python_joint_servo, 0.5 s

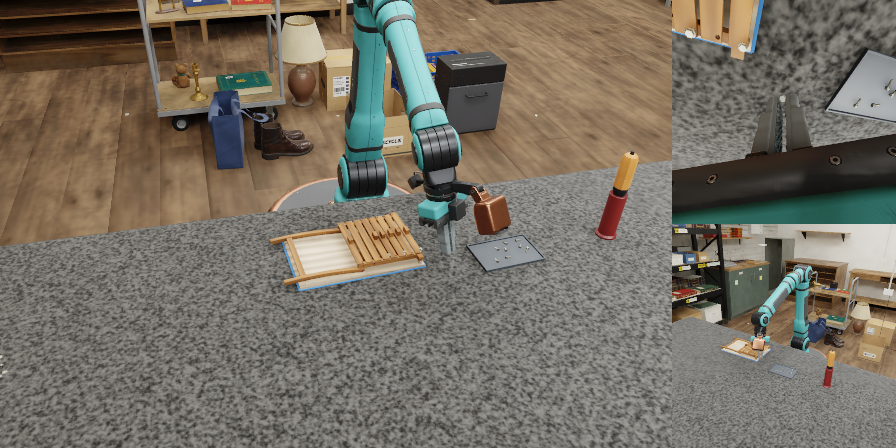R joints 21 0 115 11 53 -41, 644 -182 61, 24 7 -97, -26 97 1, 6. Base. Camera 1378 -929 855, -69 43 -58, 53 85 0
arm.servo_j([0.359, 0.006, 2.009, 0.194, 0.926, -0.718])
arm.gripper.move(0.006)
base.move(0.000, 0.000, 0.000)

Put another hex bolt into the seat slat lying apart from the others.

arm.servo_j([0.493, 0.183, 1.776, -0.087, 1.453, -0.326])
arm.gripper.move(0.000)
